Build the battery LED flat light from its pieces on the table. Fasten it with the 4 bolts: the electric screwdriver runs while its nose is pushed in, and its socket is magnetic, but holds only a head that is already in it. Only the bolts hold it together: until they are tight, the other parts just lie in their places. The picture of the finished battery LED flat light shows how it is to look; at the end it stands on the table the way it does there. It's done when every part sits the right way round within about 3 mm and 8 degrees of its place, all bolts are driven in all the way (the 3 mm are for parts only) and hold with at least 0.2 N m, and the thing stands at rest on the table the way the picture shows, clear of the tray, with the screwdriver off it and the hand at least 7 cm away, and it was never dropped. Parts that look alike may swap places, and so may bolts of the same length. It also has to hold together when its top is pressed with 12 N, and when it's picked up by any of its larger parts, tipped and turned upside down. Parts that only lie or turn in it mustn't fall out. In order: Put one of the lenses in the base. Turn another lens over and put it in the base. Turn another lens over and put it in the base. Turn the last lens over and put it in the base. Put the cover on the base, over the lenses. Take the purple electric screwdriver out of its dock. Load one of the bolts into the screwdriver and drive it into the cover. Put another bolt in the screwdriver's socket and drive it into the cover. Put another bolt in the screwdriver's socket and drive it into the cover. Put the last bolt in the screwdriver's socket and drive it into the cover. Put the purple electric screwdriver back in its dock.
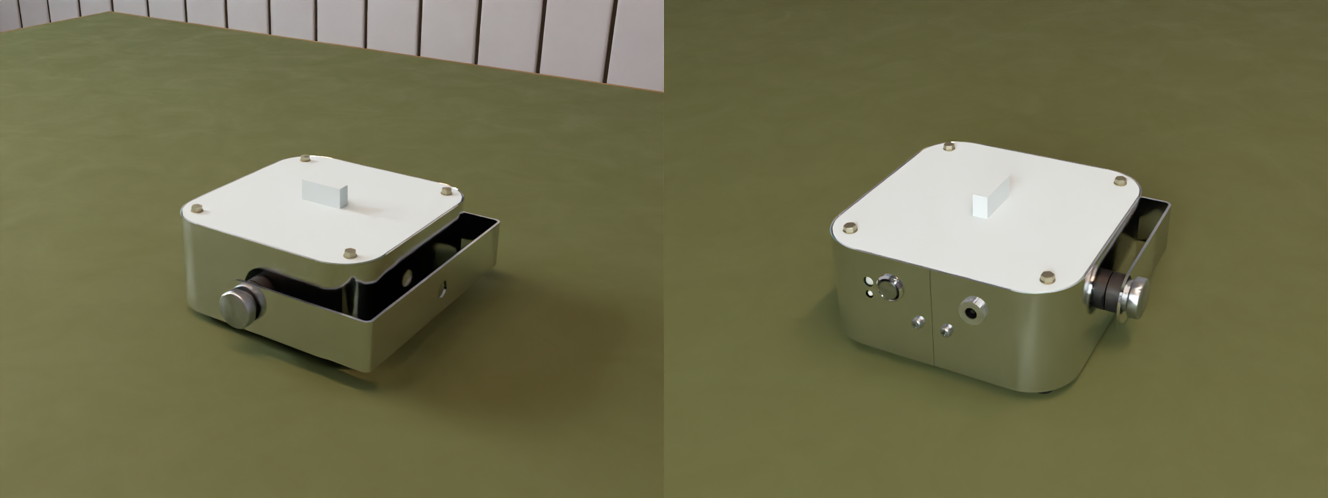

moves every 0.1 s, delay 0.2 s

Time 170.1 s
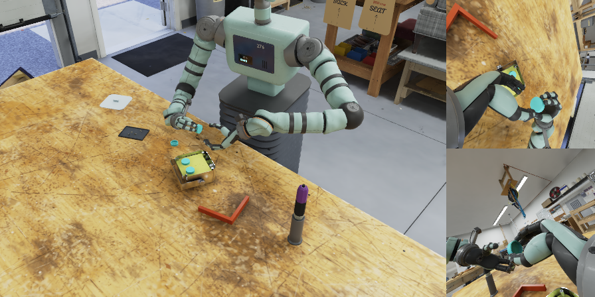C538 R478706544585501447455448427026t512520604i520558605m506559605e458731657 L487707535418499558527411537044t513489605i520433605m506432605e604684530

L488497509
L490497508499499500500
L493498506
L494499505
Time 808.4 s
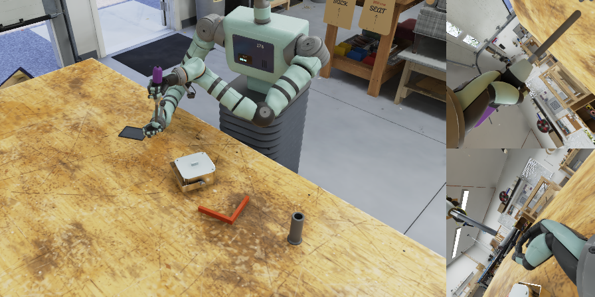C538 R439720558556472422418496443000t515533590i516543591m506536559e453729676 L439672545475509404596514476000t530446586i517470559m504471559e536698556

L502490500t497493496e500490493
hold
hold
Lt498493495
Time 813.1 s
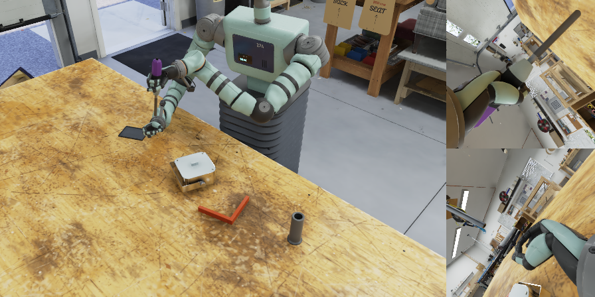C538 R439720558556472422418496443000t515533590i516543591m506536559e453729676 L439667544475509404596514476000t530445586i516470559m505471559e534693553

Lt498494496
hold
hold
Li502491485
hold
hold
hold
hold
hold
hold
Lm499491490
hold
Lt499494496
hold
hold
hold
Lm500491490
hold
Lm501491490
hold
hold
hold
hold
hold
hold
hold
hold
hold
hold
hold
Lt498495497
hold
Lm499491490
hold
hold
hold
hold
hold
hold
Lm501491489
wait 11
Li501491484m499490490
hold
hold
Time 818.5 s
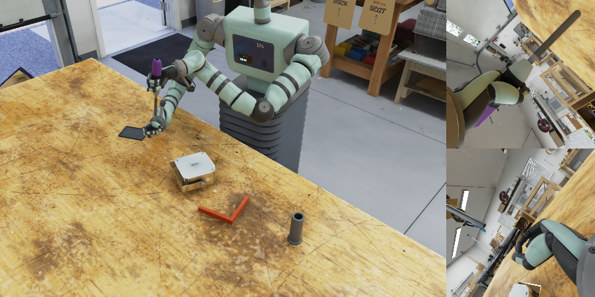C538 R439720558556472422418496443000t515533590i516543591m506536559e453729676 L439667544475509404596514476000t530445586i517470559m505471559e534693553

Lt498494497
hold
hold
hold
Lm501491489
hold
hold
Lt498493496
hold
Lt498493495
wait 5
Lt498494496i502491485
hold
hold
hold
hold
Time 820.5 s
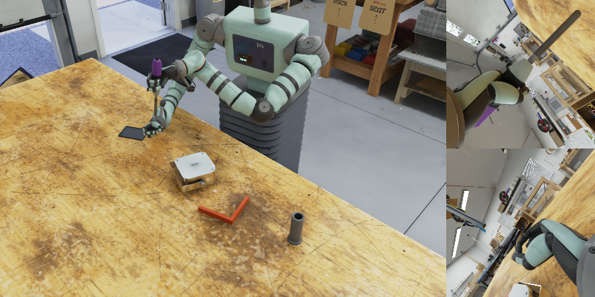C538 R439720558556472422418496443000t515533590i516543591m506536559e453729676 L439667544475509404596514476000t530445585i517470559m505471559e534693553

hold
hold
hold
Lm500491490
hold
hold
Lt498495497
hold
Lm499491490
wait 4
Lm500491490
hold
hold
Lm501491490
hold
hold
L502499499501500501500
L503501498502500501500t499494496
L504504495504501502500
L505508493506501503500m500491489
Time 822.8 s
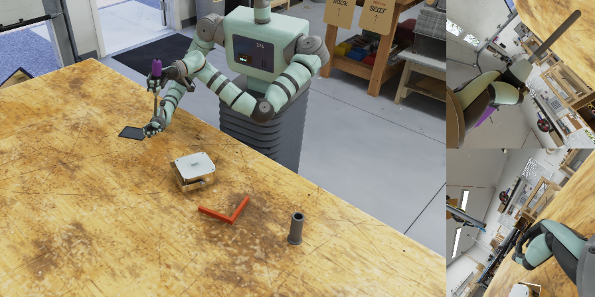C538 R439720558556472422418496443000t515533590i516543591m506536559e453729676 L439667544475509404596514476000t530445585i517470559m505471559e535693553

L507512490508501504500e511504492
L509514489509501504500e515501488
L509515488510501504500
L508516487510501504500
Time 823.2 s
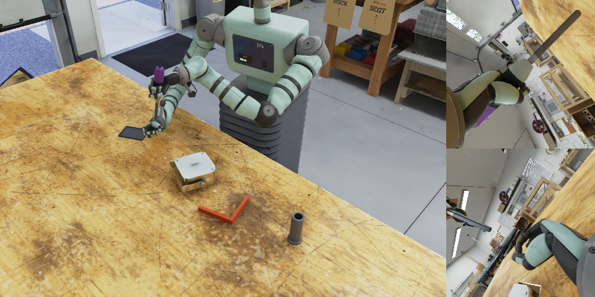C538 R439720558556472422418496443000t515533590i516543591m506536559e453729676 L441672541473517405595521477000t531445585i517470559m505471559e538695551

L507516488510500504500
L507515490509500504500
L507513491508501504500e512507496
L506511493507501504500
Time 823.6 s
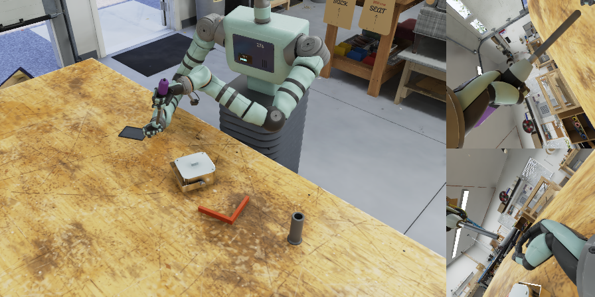C538 R439720558556472422418496443000t515533590i516543591m506536559e453729676 L443680535471529409593530480000t531445585i517470559m505471559e544699549

L503510497
L500507501502500500500
L500505503501500500500
L501503502
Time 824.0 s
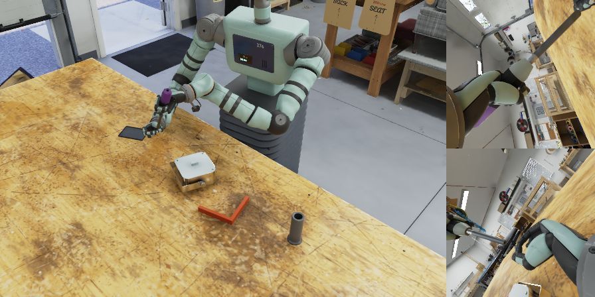C538 R439720558556472422418496443000t515533590i516543591m506536559e453729676 L445686533469534411592535481000t531445585i517470559m505471559e548702548

L501500501t498494496
Lm499491490
hold
hold
hold
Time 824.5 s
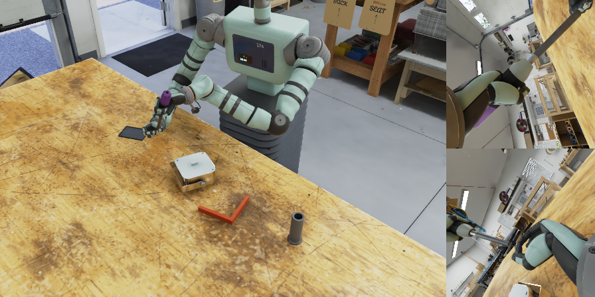C538 R439720558556472422418496443000t515533590i516543591m506536559e453729676 L444688533469535412592535481000t531445585i517470559m504471559e548703549

hold
hold
Lm500491490
hold
Lt498493497
hold
Lm501491490
hold
Li501491484
Lt497493495
hold
hold
hold
hold
Lm499491489
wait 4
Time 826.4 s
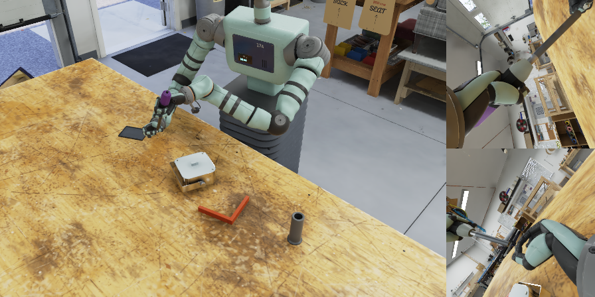C538 R439720558556472422418496443000t515533590i516543591m506536559e453729676 L444688533469535412592535481000t530445586i516470559m504471559e548703549

hold
hold
hold
Lt498494496m501491490
hold
Li502491484
hold
Lt499494496
hold
hold
hold
hold
Lt498495497
Lm499490490
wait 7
Li502491485
Lm501491489
hold
hold
hold
L500502499502502501500
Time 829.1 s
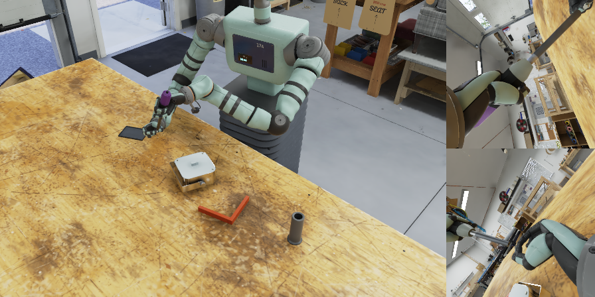C538 R439720558556472422418496443000t515533590i516543591m506536559e453729676 L444688533469535412592535481000t530445586i517470559m505471559e548703549

L499506498502504501500
R502497500 L499506499
L500503500501501500500
L501500501
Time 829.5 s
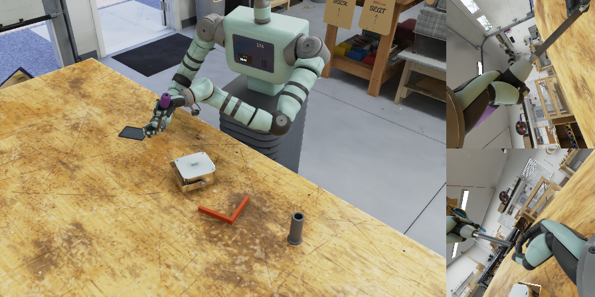C538 R439720558556472422418496443000t515533590i516543591m506536559e453729676 L443690533466535413591536479000t530445586i517470559m505471559e549703548

Lm499491489
hold
Li501491485
hold
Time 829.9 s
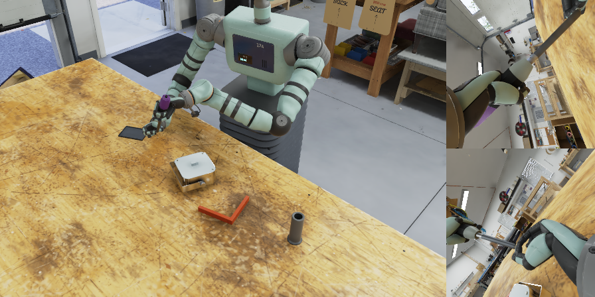C538 R439719558556472422418496443000t515533590i516543591m506536559e453729676 L443691533465536413591536479000t530445586i517470559m505471559e550703548

hold
hold
hold
hold
hold
hold
Lm501491490
Lt498494496
hold
hold
hold
hold
hold
hold
Lm500491490
hold
hold
Lm499491490
hold
hold
hold
hold
hold
Li502491484
Lm500491490
hold
hold
Lm501491490
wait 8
Lm499491489
hold
hold
hold
Li502491485
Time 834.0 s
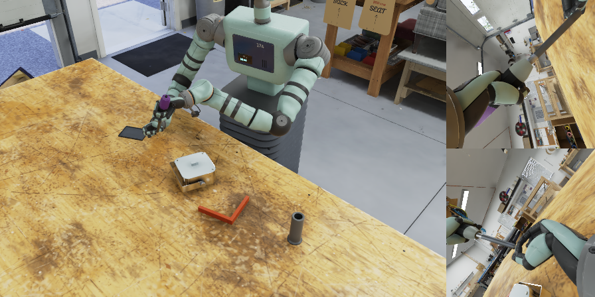C538 R439719558556472422418496443000t515533590i516543591m506536559e453729676 L443691533465536413591536479000t530445586i517470559m505471559e550703548

hold
hold
Lt498493496
hold
Lm500491490
hold
hold
hold
hold
Lm501491490
hold
hold
hold
hold
Li501491485
hold
Lm499491489
Lt498494496
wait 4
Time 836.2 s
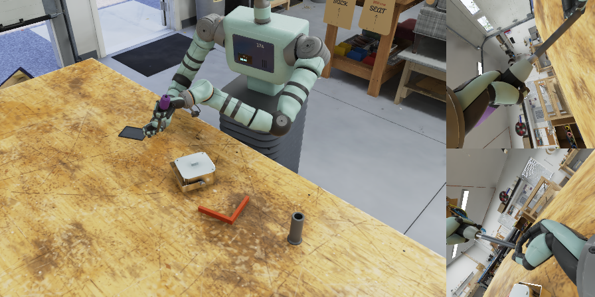C538 R439719558556472422418496443000t515533590i516543591m506536559e453729676 L443691533465536413591536479000t530445585i516470559m505471559e550703548

hold
hold
hold
hold
hold
hold
Lm501491490
hold
hold
hold
hold
hold
hold
Li502491484m500491490
hold
hold
Lm499491490
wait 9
Lm501491490
L502497501
L502496502
L501496502
Lt499495497
hold
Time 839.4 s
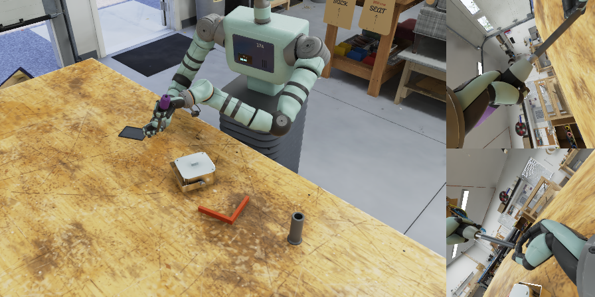C538 R439719558556472422418496443000t515533590i516543591m506536559e453729676 L443691533465536413591536479000t530445585i517470559m505471559e550703548

hold
Lm499491489
hold
hold
hold
Li501491485
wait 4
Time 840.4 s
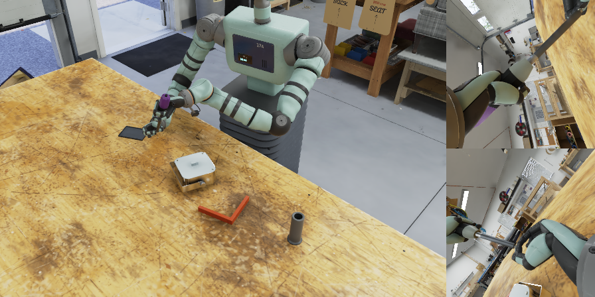C538 R439719558556472422418496443000t515533590i516543591m506536559e453729676 L443691533465536413591536479000t530445586i516470559m505471559e549703548

Lt498494497
Lm501491490
hold
hold
Lt498494496
hold
hold
hold
Lm500491490
hold
hold
Li502491485m499491490
Lt498494496
hold
hold
hold
hold
hold
hold
Lm500491489
hold
hold
hold
Lm501491490
hold
hold
hold
hold
hold
hold
Lm499491489
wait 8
L502498501
L501499503
Lm501491490
hold
L501498501
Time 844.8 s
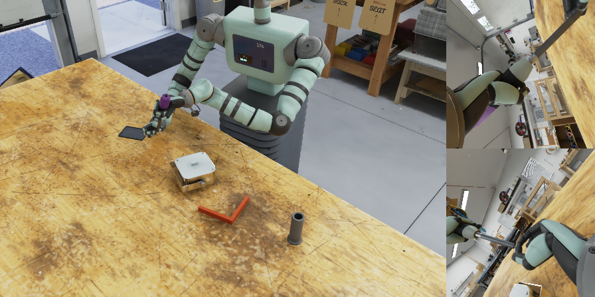C538 R439719558556472422418496443000t515533590i516543591m506536559e453729676 L443691534465536413591536479000t530445585i517470559m504471559e549704549

hold
Li501491484
hold
hold
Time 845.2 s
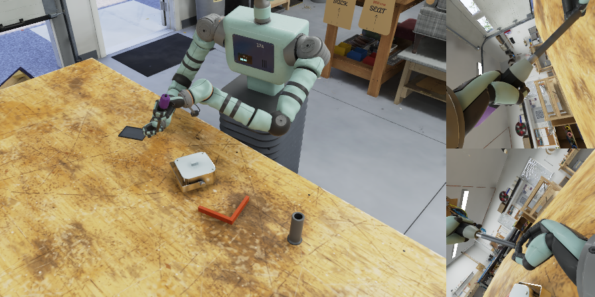C538 R439719558556472422418496443000t515533590i516543591m506536559e453729676 L443691534465536413591536478000t530445585i517470559m505471559e549704549

Lm500491490
hold
hold
hold
Lm499491490
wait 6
Lm501491490
hold
hold
Li502491485
hold
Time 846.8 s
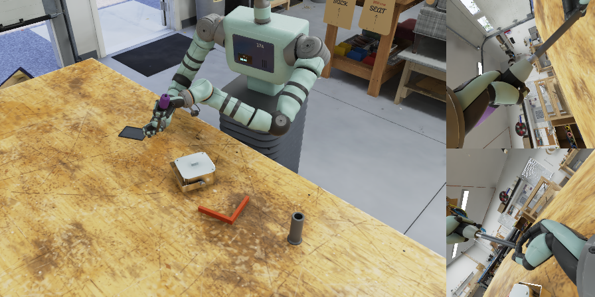C538 R439719558556472422418496443000t515533590i516543592m506536559e453729676 L443691534465536413591536478000t530445585i517470559m504471559e549704549

Ri500499500
hold
hold
hold
hold
hold
hold
Lm499491490
hold
hold
hold
hold
hold
hold
Lm501491489
hold
hold
hold
hold
hold
hold
hold
hold
Lt498493496
hold
Lm500491490
hold
hold
hold
Lm499491490
hold
hold
hold
hold
hold
Lm500491490
hold
Lm501491490
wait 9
Lt498494496
hold
hold
Lm499491490
hold
hold
hold
hold
hold
hold
Lm501491489
hold
L502497500
L503496500
L503494499
L503493498
L503493499i501491484
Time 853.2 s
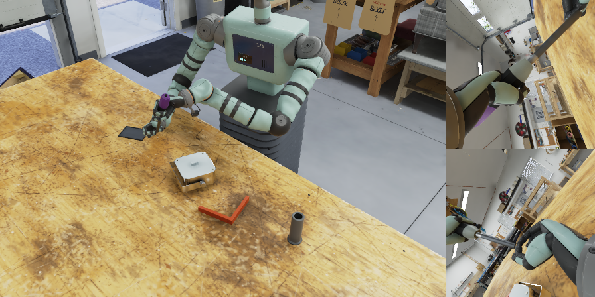C538 R439719558556472422418496443000t515533590i516543592m506536559e453729676 L443691534465536413591536478000t530445586i517470559m505471559e549703549

L503494500
R501499501t500501500i500499499 L503496500
hold
hold
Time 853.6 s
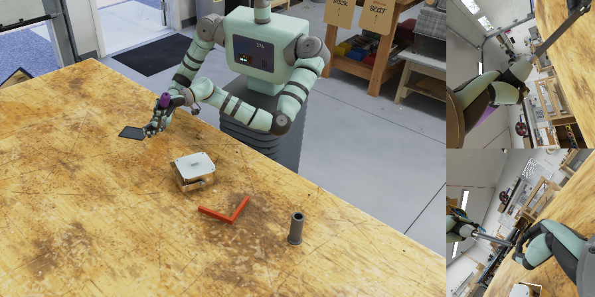C538 R439719558556472422418496443000t515533590i516543592m506536559e453729676 L443689533465536413591536478000t530445586i516470559m505471559e549703548

Lm499491490
hold
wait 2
Li502491484
hold
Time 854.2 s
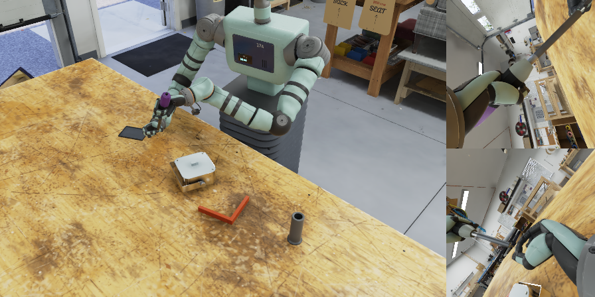C538 R439720558556472422418496443000t515534590i516543591m506536559e453729676 L444689533465536413591536479000t530445586i516470559m504471559e550703548

hold
Lm501491490
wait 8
Lt499494496
Lm499491490
hold
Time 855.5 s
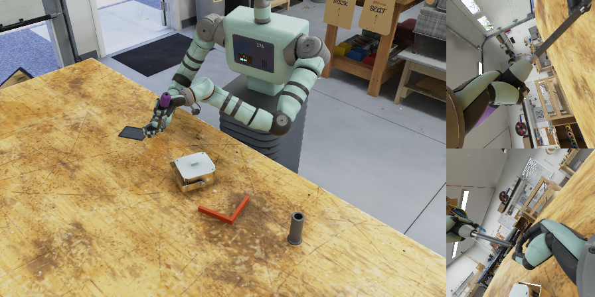C538 R439720558556472422418496443000t515534590i516543591m506536559e453729676 L444689533465536413591536479000t530445586i517470559m505471559e550703548

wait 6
Li502491485m500491490
hold
hold
Lm501491489
hold
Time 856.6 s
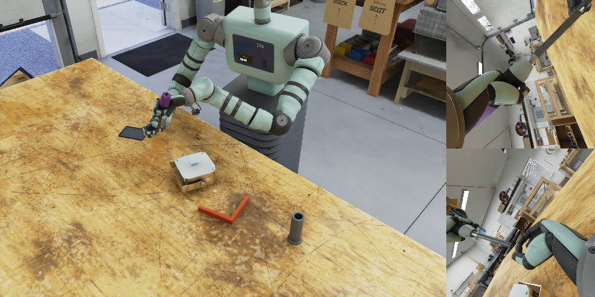C538 R439720558556472422418496443000t515534590i516543591m506536559e453729676 L444689533465536413591536479000t531445585i517470559m504471559e550703548

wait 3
Lt498494497i501491485
hold
Lm499491490
Lt497494496
hold
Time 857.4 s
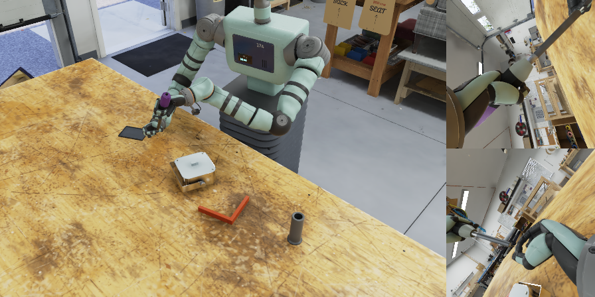C538 R439720558556472422418496443000t515534590i516543591m506536559e453729676 L444689533465536413591536479000t531445586i516470559m505471559e550703548

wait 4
L502496500
Rt500498500i500503500m500500501 L504493498499500499500
Rt500495500i499507500m499500502 L509493492496501497500
Rt500494500i499509500 L516499482491502494500e519489481
